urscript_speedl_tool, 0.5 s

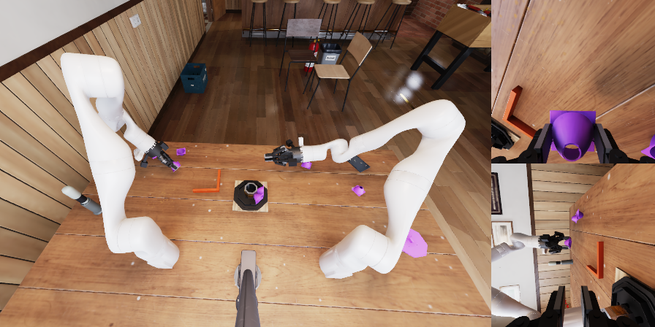R 116 658 554, -98 20 5, 20 98 -2, 18. L -370 721 564, 46 89 -2, -53 29 79, 46. Camera 819, 0 79 62, 100 0 0

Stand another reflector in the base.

speedl(in_tool([0.021, -0.014, 0.060, 0.03, 0.00, 0.01]), a=5) # right
rq_move(202) # right
speedl(in_tool([-0.166, -0.115, 0.071, 0.28, -0.43, 0.42]), a=5) # left
rq_move(134) # left
